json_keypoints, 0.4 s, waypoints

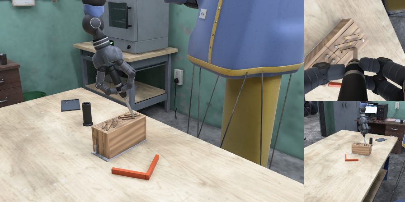R 613 112 225, -30 19 -94, -87 34 35, 16, tips 0 -24 159, 15 16 158, -15 13 160. Base. Camera 940 1099 593, -39 -85 -37, -91 41 0
{"arm": {"points": [648.8, 89.8, 337.6, 628.3, 106.3, 219.2, 597.2, 118.4, 231.6], "thumb": [0.0, -23.8, 158.9], "index": [15.2, 15.6, 158.3], "middle": [-15.2, 13.1, 159.6]}, "base": [0.0, 0.0, 0.000]}

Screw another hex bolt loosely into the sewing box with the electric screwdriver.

{"arm": {"points": [644.6, 99.8, 358.8, 622.5, 116.7, 241.6, 603.9, 124.0, 248.1], "thumb": [0.0, -11.7, 153.9], "index": [15.2, 4.9, 152.5], "middle": [-15.2, 4.0, 154.8]}}
